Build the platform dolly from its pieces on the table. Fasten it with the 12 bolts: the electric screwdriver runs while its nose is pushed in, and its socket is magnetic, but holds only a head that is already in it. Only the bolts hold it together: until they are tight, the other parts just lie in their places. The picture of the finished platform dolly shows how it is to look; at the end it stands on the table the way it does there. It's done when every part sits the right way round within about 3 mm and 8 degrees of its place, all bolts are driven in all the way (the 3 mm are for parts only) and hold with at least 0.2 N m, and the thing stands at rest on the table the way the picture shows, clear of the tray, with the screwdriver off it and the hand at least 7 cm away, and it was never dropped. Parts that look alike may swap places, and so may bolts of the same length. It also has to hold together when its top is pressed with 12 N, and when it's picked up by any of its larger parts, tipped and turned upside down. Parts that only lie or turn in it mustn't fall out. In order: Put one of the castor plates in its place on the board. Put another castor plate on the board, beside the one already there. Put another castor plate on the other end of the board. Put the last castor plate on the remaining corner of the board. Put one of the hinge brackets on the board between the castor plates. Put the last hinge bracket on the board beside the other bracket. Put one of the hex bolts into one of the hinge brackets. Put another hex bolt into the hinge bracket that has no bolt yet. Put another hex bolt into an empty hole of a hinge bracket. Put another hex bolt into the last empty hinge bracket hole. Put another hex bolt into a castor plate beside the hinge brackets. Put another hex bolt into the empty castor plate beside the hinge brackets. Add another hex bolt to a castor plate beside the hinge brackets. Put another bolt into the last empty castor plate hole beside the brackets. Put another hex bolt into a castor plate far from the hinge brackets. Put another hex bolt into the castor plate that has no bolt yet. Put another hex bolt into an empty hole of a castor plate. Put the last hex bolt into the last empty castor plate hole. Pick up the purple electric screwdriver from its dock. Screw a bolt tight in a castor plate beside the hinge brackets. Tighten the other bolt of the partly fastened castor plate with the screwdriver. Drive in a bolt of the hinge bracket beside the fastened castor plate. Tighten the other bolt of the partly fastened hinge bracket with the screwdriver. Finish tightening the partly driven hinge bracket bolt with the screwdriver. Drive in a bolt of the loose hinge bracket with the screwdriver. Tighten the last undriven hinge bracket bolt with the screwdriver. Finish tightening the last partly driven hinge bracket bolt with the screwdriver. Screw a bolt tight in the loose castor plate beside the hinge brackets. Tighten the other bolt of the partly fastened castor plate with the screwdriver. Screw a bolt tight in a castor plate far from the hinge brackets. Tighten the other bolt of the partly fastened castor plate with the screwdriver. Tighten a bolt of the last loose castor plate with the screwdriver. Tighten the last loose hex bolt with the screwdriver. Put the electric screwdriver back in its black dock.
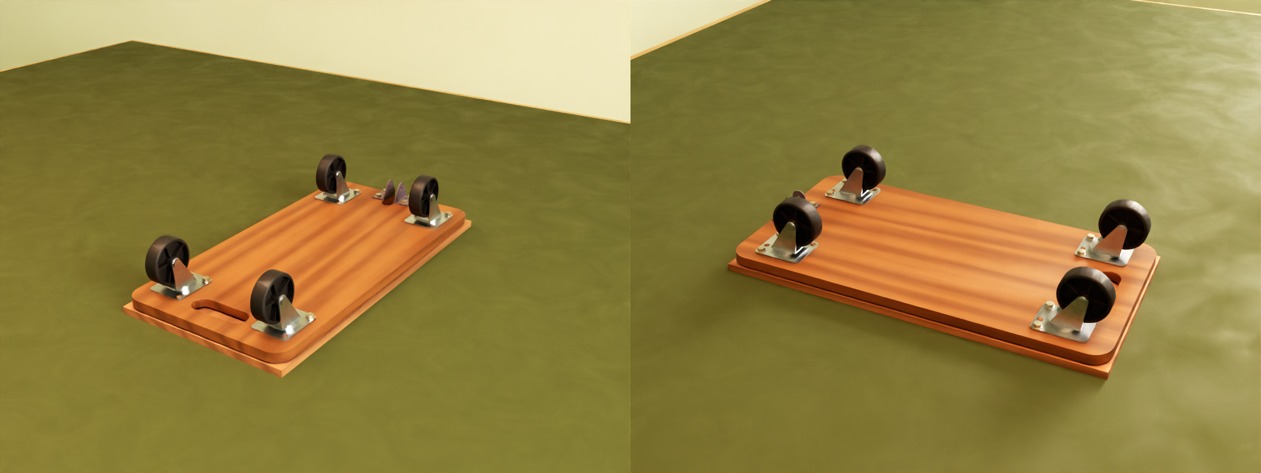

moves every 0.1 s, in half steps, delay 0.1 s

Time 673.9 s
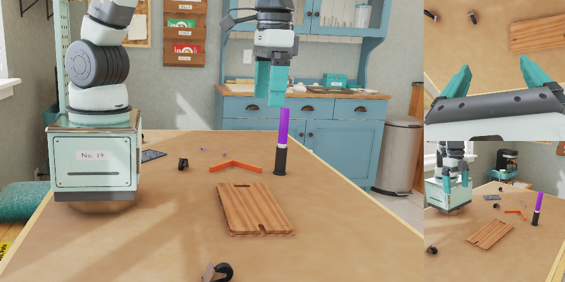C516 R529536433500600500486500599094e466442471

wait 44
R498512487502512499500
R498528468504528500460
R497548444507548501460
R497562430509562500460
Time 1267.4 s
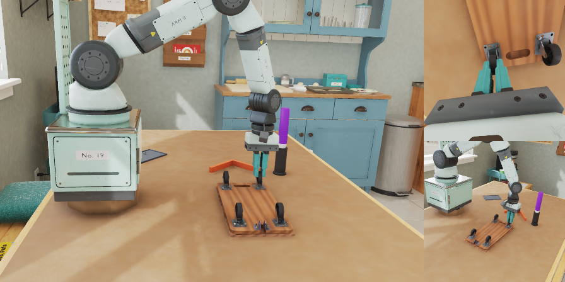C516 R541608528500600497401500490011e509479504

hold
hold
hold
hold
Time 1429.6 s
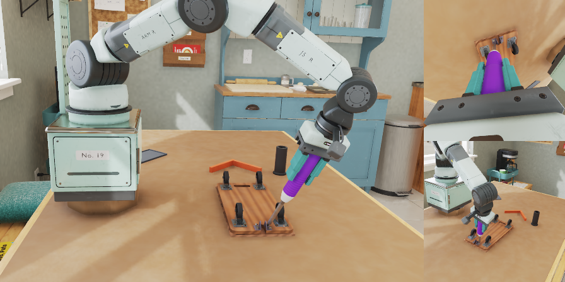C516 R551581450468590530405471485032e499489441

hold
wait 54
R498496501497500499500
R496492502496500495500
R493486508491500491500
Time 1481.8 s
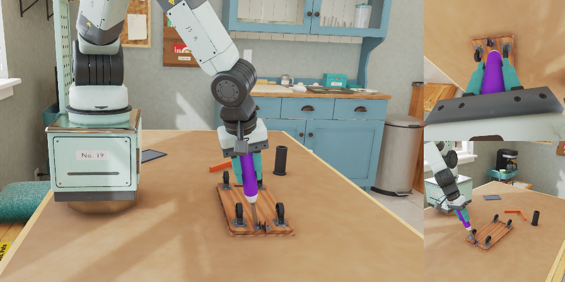C516 R524581448522592532404525493032e457466426

R497494493505500497500
hold
hold
hold
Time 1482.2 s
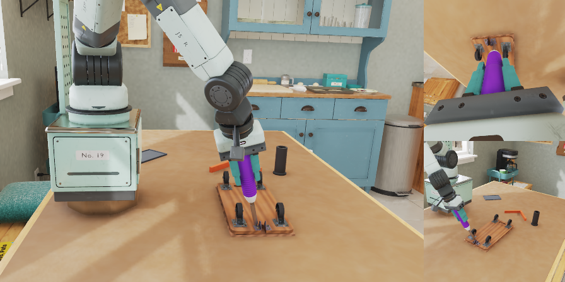C516 R523581447524591535404527494032e455467424

hold
hold
hold
hold
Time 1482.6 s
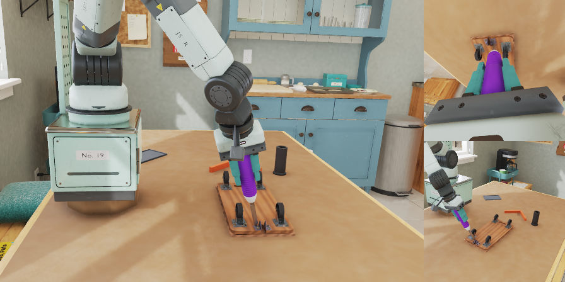C516 R523581447523591535404527494032e455467425

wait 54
R501496502
R504492505496500502500
R509488509488500508500
R515482517478500515500
R523476524472500520500
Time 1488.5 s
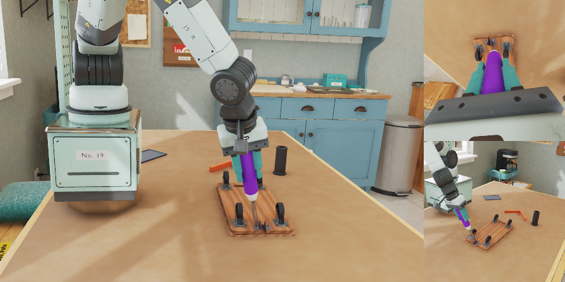C516 R525579449518594528403521492032e461461433

R529474533467500523500
R529480533467500523500
R526488525471500518500
R519496517477500513500
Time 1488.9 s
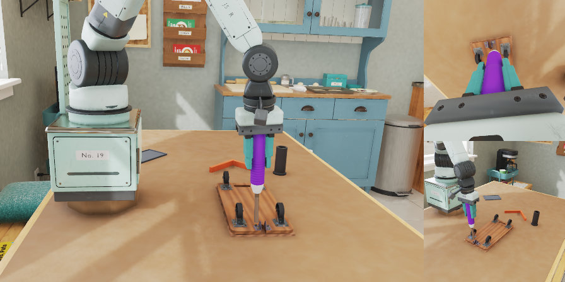C516 R531575455503600505401504489032e476454454

R511502508488500508500
R504504505495500503500
R501504502
R499502503500500500500
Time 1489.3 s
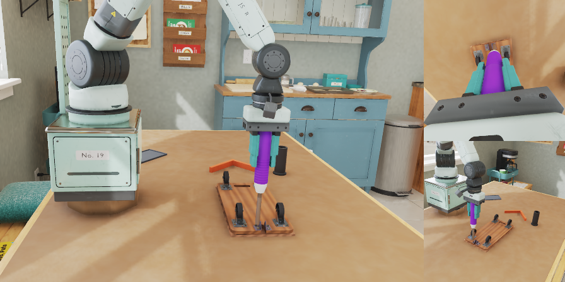C516 R532576456500600499401500489031e480455459

R500500500
hold
hold
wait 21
R498502501
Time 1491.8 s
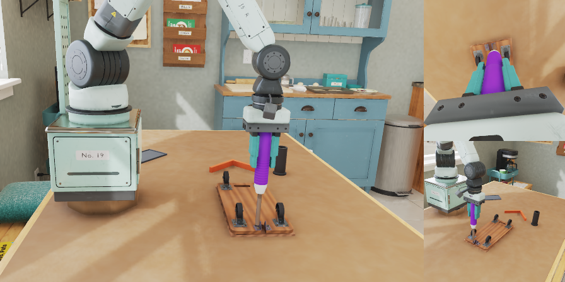C516 R532576456500600499401500489032e480455458

R496504502
R499504503
R503502501
R503502501
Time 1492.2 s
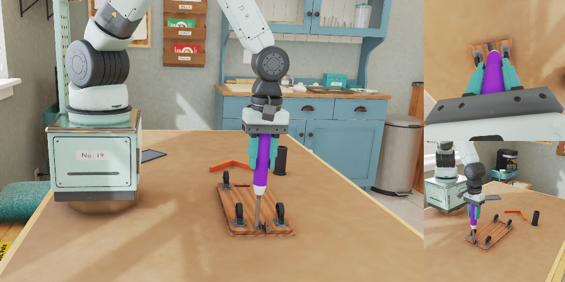C516 R532577457500600499401500489032e481455458

R500504500
R498502501
R496500502
R496500502
